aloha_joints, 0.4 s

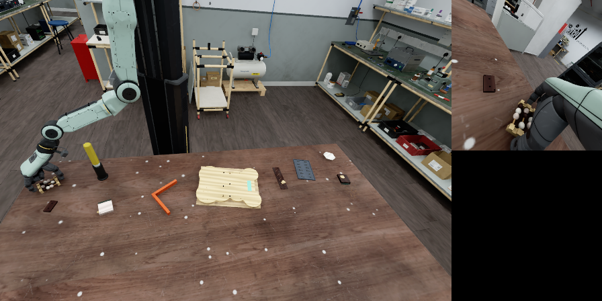R joints 40 0 74 15 -39 -24, 474 -258 780, 0 0 -100, 91 -41 1, 57, tips 20 4 149, 19 107 150, 8 53 90, -14 48 79. Torso joints 829. Base. Camera 764 637 1592, -71 -19 -68, -34 94 9
[0.690, -0.001, 1.299, 0.258, -0.684, -0.417, 0.49, 0.020, 0.004, 0.149, 0.019, 0.107, 0.150, 0.008, 0.053, 0.090, -0.014, 0.048, 0.079, 0.829, 0.000, 0.000, 0.000]

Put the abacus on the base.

[0.690, -0.001, 1.299, 0.258, -0.684, -0.417, 0.28, 0.020, 0.019, 0.149, 0.020, 0.093, 0.150, 0.008, 0.052, 0.086, -0.014, 0.048, 0.075, 0.829, 0.000, 0.000, 0.000]
